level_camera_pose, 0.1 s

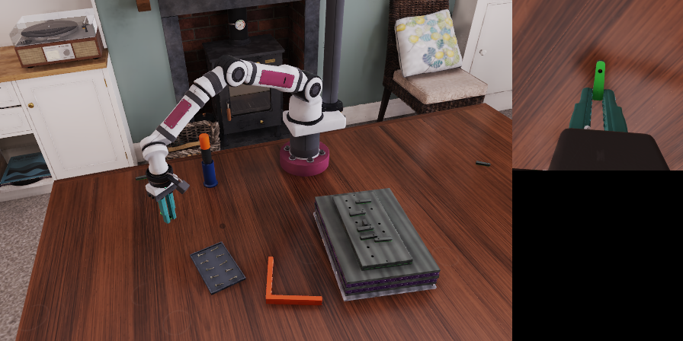R -290 798 885, -2 100 5, 64 -2 77, 11. Camera 1604, -3 59 81, 100 5 0
R427699471498600505564498577011

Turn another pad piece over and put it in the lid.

R432697467496599510539492592009
